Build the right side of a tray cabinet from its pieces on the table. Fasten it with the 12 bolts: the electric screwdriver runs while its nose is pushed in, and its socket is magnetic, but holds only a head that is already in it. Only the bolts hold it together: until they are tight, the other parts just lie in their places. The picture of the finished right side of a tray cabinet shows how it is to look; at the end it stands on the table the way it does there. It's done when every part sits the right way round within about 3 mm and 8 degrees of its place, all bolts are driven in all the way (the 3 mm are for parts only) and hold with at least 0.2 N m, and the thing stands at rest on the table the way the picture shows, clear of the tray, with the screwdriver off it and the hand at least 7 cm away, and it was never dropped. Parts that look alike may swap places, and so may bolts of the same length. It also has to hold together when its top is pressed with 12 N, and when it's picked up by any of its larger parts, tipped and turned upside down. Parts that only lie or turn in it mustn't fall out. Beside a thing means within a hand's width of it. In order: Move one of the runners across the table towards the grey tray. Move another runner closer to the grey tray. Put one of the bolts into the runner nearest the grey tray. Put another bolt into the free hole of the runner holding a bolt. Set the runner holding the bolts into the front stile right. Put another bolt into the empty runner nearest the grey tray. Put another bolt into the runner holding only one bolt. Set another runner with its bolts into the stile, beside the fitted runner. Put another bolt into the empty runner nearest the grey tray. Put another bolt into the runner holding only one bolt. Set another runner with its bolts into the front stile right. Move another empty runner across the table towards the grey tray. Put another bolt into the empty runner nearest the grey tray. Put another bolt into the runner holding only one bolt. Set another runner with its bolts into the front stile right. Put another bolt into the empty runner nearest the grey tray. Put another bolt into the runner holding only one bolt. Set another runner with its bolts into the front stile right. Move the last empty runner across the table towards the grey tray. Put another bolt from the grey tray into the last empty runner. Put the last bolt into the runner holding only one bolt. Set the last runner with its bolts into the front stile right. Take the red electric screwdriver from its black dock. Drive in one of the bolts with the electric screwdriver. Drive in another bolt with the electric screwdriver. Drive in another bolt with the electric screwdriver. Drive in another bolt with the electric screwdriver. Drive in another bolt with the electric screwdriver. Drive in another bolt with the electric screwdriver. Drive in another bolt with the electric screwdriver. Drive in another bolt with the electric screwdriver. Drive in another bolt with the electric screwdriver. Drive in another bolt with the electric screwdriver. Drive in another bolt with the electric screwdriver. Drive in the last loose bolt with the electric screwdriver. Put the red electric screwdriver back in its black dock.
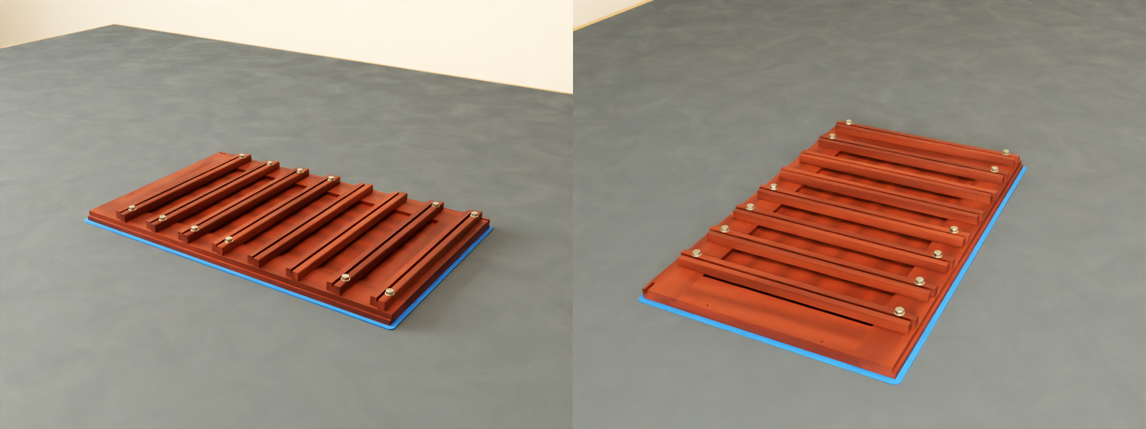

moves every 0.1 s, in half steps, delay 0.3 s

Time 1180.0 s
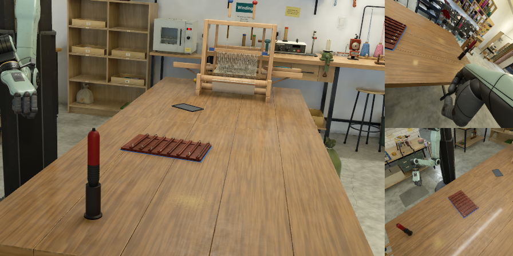C516 R367611617501600501568500427003t522540628i524573630m508553589r487549580e332595711

R514502500 B530500501
B540500501
B548500500
B553500500
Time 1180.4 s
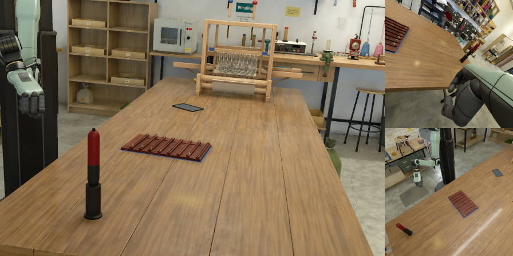C516 R373611616501600500571499429003t522540628i524573630m508553589r487549580e335595708

B556500500
B557500500
B554500500
B550500500
